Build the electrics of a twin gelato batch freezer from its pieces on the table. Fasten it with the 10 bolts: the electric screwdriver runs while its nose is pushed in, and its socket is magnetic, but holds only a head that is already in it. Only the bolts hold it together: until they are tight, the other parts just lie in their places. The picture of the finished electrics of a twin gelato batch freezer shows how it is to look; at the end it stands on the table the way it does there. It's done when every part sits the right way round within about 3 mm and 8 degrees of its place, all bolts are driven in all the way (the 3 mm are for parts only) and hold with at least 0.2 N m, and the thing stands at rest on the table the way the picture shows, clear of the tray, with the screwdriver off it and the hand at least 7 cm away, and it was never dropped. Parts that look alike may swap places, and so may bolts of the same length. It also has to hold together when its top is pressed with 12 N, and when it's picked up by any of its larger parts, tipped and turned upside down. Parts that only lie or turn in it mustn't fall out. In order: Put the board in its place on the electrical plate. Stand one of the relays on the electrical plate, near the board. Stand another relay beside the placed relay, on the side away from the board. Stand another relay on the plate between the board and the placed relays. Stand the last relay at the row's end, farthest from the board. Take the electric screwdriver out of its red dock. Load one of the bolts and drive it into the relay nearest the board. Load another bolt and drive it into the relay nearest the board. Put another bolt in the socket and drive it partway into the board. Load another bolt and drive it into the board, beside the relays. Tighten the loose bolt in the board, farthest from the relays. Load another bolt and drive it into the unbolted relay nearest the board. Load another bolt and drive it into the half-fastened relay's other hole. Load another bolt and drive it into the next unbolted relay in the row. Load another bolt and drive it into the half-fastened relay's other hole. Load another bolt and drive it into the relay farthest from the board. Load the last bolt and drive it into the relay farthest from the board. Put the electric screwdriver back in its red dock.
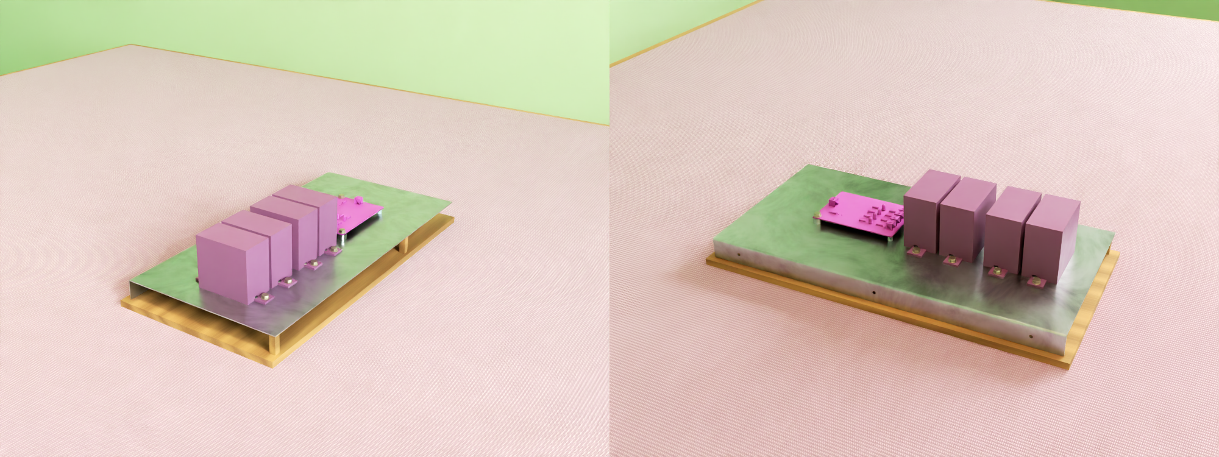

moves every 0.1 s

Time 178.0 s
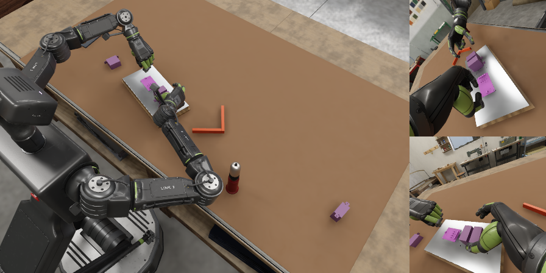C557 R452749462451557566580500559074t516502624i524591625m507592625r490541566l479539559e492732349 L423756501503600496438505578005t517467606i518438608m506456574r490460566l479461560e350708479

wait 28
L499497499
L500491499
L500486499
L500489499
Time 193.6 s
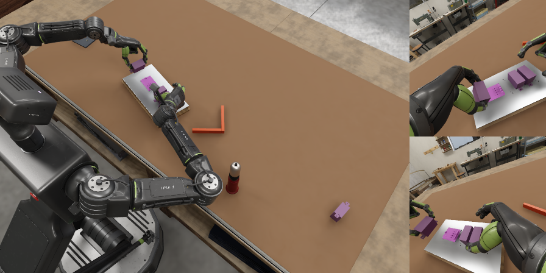C557 R452749462451557566580500559074t516502624i524591625m507592625r490541566l479539559e492732349 L421743495519595475419501442047t515485624i524423625m506423625r490457556l478458551e316698479

L519501484485499489500
L520500484484500489500
L519501485485500489500
L516504487487500490500
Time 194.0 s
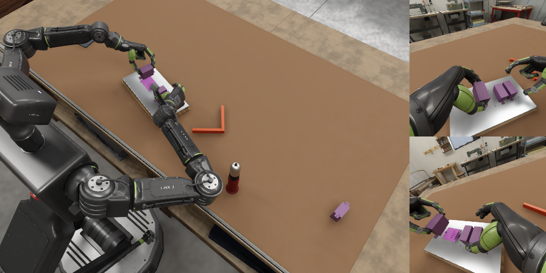C557 R452749462451557566580500559074t516502624i524591625m507592625r490541566l479539559e492732349 L430743488534582454419500441047t515485624i524423625m506423625r490457556l478458551e319705480

L513508487490500492500
L511511488492500494500e506511501
L509515490494500496500
L506519493
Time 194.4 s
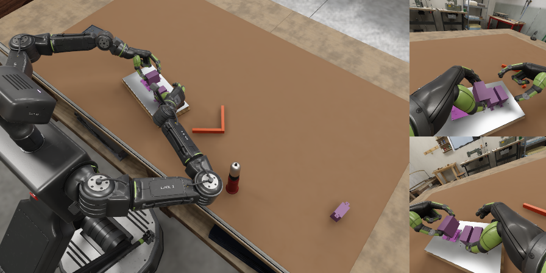C557 R452749462451557566580500559074t516502624i524591625m507592625r490541566l479539559e492731349 L435748483541572444419500441047t515485624i524423625m506423625r490457556l478458551e321710480

L503521495499500499500
L502517497
L502513498
L501509497
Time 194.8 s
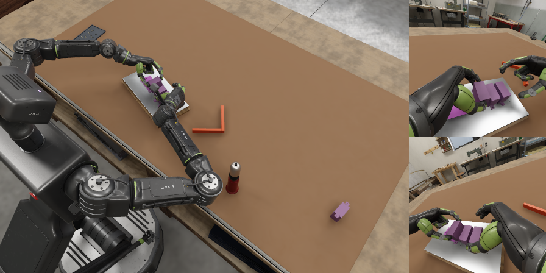C557 R452749462451557566580500559074t516502624i524591625m507592625r490541566l479539559e492732349 L436755482542571443419500441047t515485624i524423625m506423625r490457556l478458551e323714480

L500505498
hold
L500499499
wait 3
Lm501506499
